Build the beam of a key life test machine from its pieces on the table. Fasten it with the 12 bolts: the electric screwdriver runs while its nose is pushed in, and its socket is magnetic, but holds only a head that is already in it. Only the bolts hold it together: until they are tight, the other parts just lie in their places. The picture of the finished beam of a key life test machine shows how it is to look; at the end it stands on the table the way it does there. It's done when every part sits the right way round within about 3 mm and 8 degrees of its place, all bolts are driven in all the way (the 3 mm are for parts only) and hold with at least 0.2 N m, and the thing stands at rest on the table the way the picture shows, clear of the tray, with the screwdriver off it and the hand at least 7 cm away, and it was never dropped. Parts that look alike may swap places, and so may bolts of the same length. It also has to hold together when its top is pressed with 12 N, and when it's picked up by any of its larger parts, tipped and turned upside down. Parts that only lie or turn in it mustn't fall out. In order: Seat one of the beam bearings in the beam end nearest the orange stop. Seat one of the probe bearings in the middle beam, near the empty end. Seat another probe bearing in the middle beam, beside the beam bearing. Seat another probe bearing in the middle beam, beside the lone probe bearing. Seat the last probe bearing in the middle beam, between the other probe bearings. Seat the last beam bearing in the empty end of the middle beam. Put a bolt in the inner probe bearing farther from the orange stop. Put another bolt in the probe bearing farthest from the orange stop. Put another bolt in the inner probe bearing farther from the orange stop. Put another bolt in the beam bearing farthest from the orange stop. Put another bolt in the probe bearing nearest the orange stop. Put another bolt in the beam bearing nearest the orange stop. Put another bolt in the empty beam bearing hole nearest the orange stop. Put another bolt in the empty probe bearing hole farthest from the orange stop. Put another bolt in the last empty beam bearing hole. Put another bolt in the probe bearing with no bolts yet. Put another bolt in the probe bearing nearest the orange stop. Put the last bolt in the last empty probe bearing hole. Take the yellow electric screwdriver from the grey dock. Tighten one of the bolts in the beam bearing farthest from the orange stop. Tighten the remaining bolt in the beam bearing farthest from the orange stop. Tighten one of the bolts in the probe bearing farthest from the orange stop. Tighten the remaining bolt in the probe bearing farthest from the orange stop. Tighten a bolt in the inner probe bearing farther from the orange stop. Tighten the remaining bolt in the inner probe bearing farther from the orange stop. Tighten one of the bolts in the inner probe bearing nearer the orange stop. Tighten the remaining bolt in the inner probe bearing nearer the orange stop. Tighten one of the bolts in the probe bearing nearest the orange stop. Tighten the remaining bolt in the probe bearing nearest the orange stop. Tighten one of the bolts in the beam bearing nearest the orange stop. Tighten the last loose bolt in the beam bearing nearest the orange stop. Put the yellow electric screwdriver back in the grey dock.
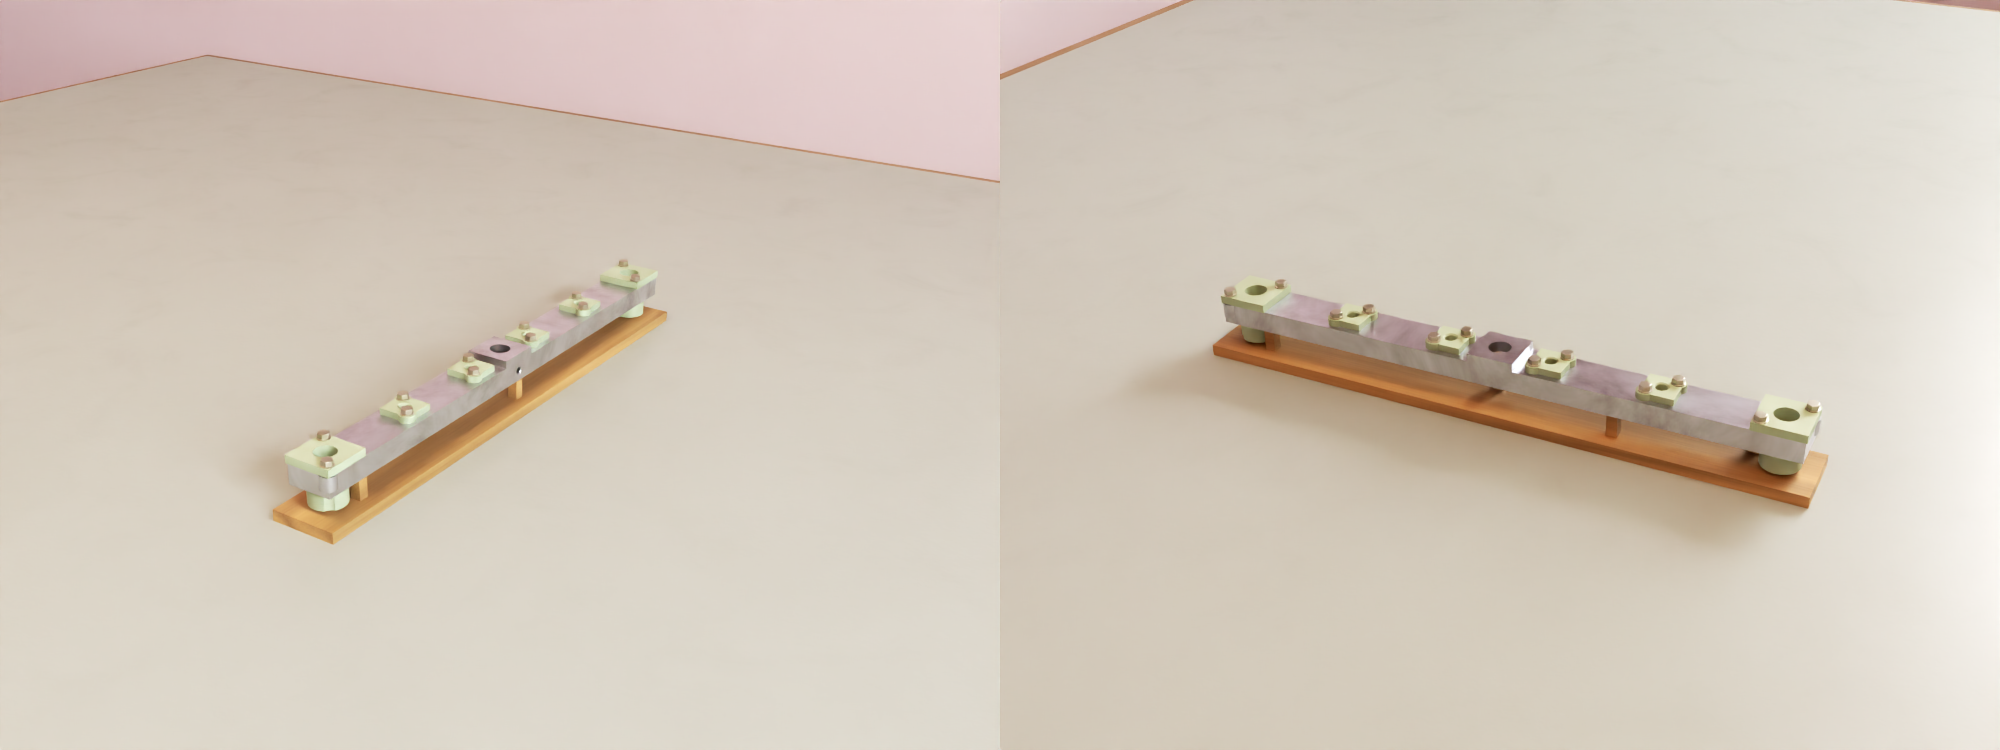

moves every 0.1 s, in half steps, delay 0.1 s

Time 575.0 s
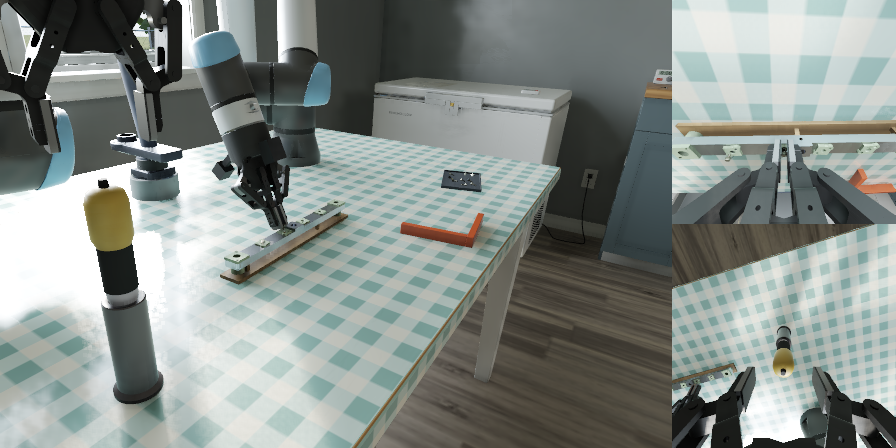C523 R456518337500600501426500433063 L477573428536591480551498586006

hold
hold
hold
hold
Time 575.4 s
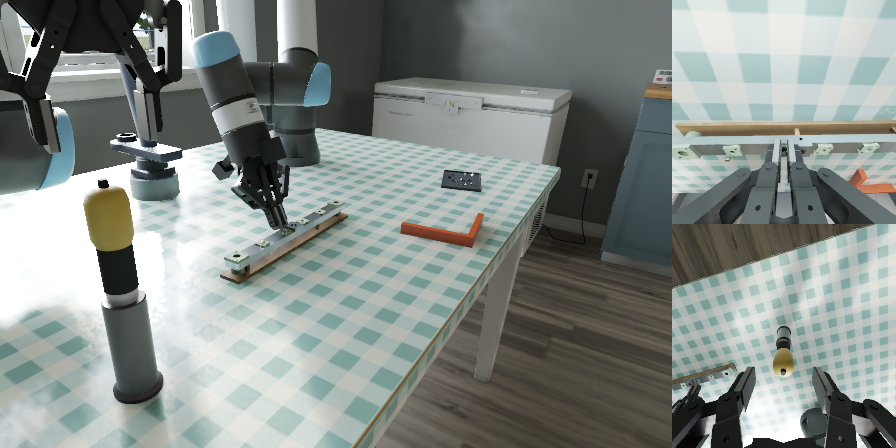C523 R456518337500600501426500433063 L477573428536591480551498586006

hold
hold
hold
hold
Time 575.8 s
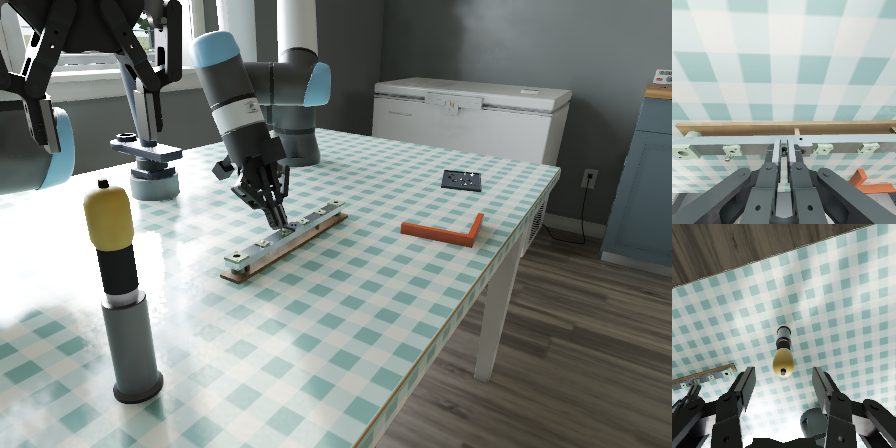C523 R456518337500600501426500433063 L477573428536591480551498586006

hold
hold
hold
hold
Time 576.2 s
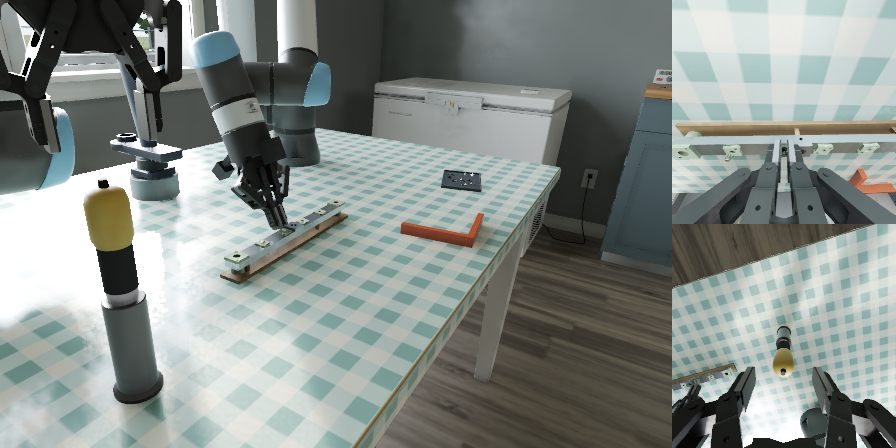C523 R456518337500600501426500433063 L477573428536591480551498586006

hold
hold
hold
hold
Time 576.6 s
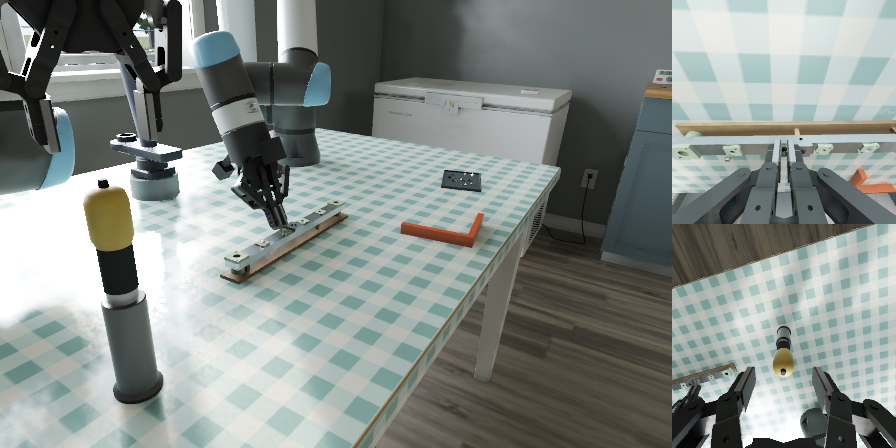C523 R456518337500600501426500433063 L477573428536591480551498586006

hold
hold
hold
hold
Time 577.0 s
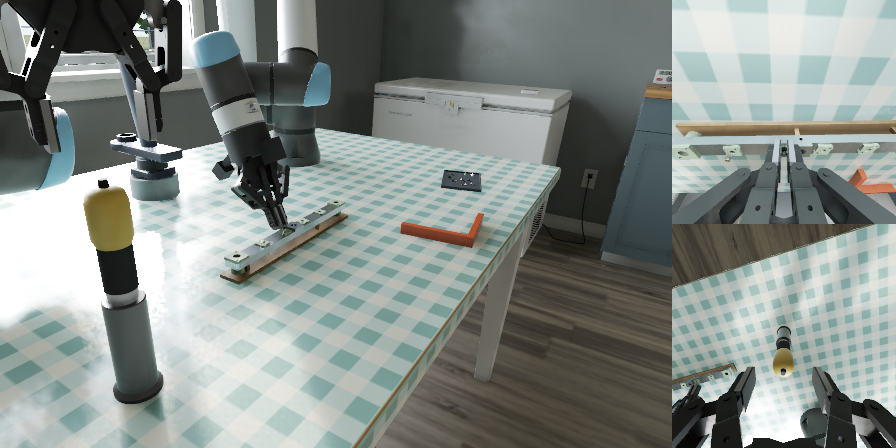C523 R456518337500600501426500433063 L477573428536591480551498586006

hold
hold
hold
hold
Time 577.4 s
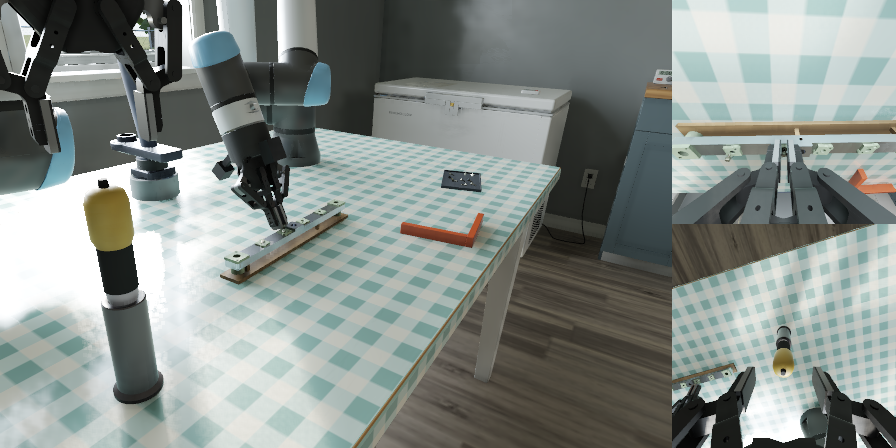C523 R456518337500600501426500433063 L477573428536591480551498586006

hold
hold
hold
hold
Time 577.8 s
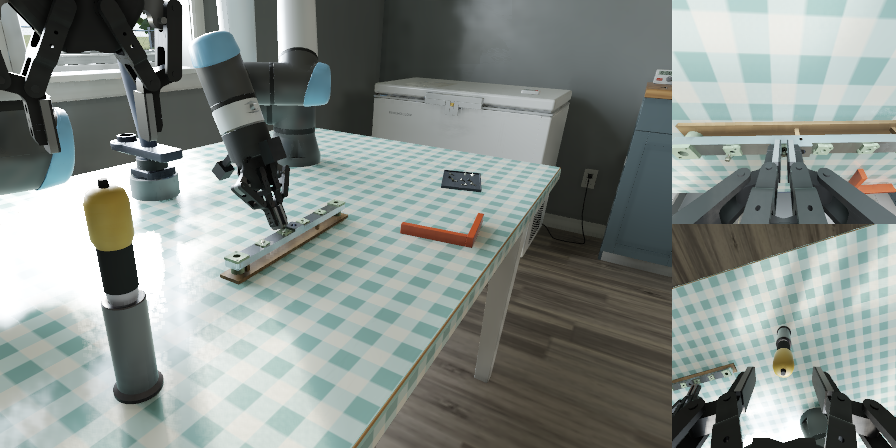C523 R456518337500600501426500433063 L477573428536591480551498586006

hold
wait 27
L498502501
hold
L499502498
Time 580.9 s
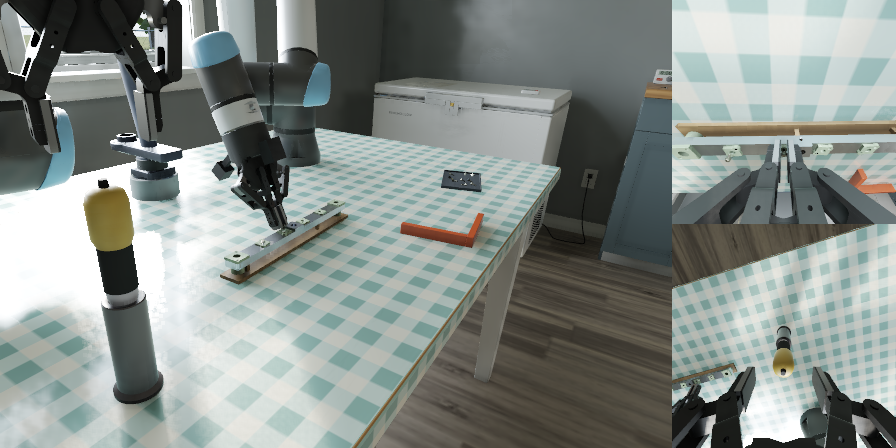C523 R456518337500600501426500433063 L477573428536591480551498586006

hold
L502500499
L503500501
L501500502
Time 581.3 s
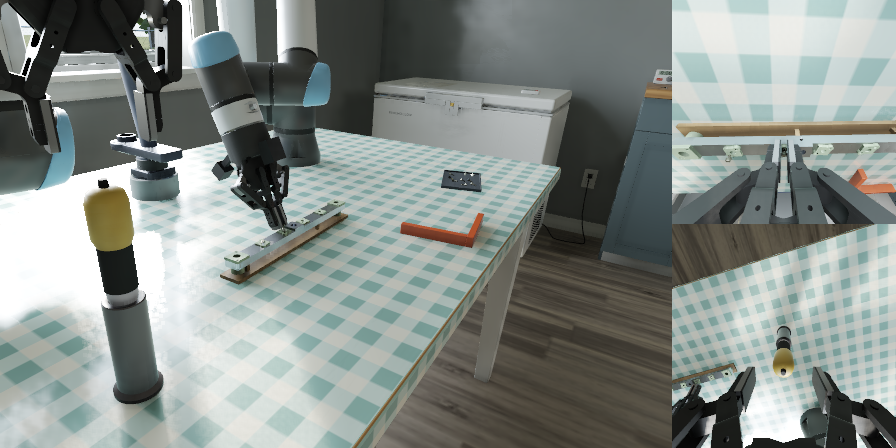C523 R456518337500600501426500433063 L477573428536591481551498586006

L499502503
hold
L500500500
hold
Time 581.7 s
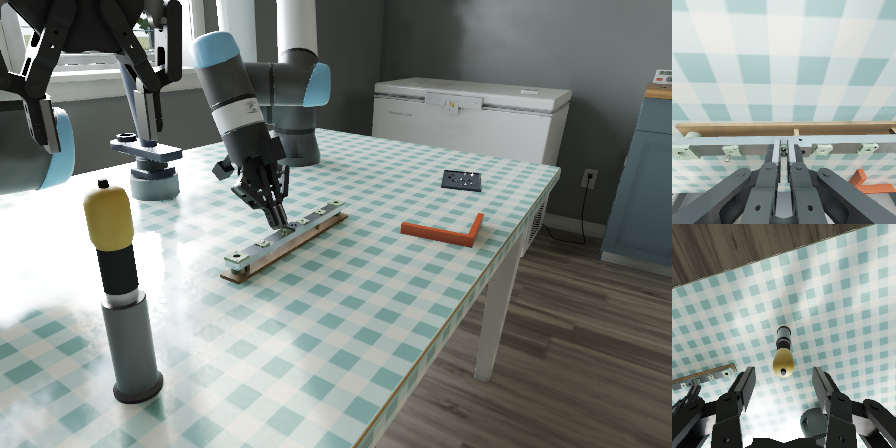C523 R456518337500600501426500433063 L477573429536591480552498586006

L500500500500500500514
L500500500500500500505
hold
hold
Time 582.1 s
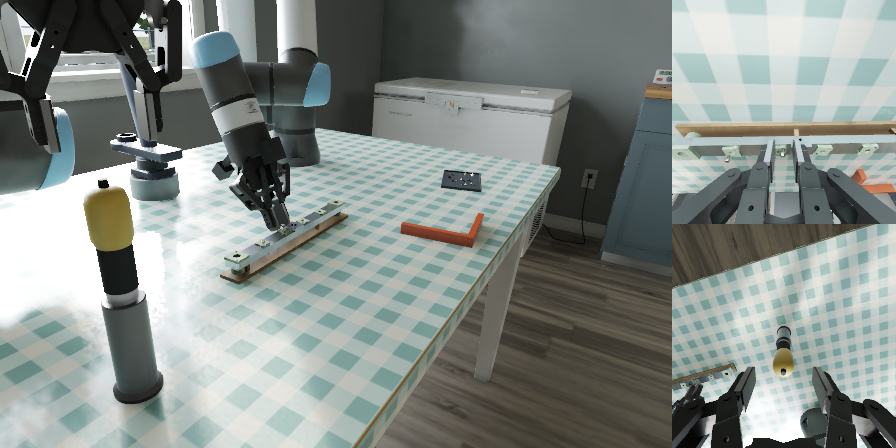C523 R456518337500600501426500433063 L477573429536591481551498586013

L502500499
L501494497
L501488497
L502476499
